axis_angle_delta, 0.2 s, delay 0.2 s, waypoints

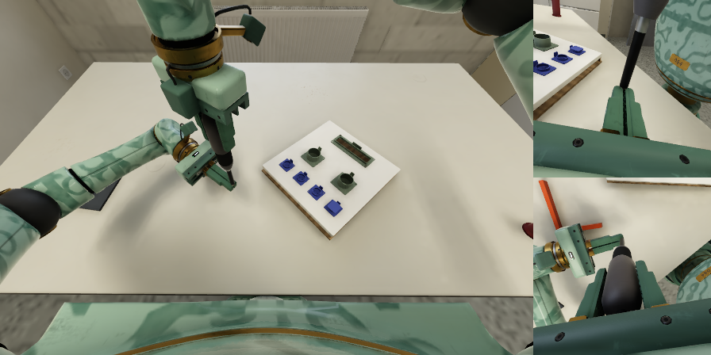R 402 81 269, 1 0 -100, -57 -82 0, 34. L 408 89 101, -57 -80 -19, -82 58 0, 1. Base. Head 0 58. Camera 174 0 508, 53 0 -85, 0 -100 0

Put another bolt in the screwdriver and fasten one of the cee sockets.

right position: 0.0 -0.1 -0.4; rotation: 0.28 0.86 -0.43 1.0; gripper: 0.0
left position: 0.0 0.0 0.3; rotation: 0.05 0.67 0.74 0.7; gripper: 0.0
base: 0.0 0.0 0.0
head: 0.2 0.0
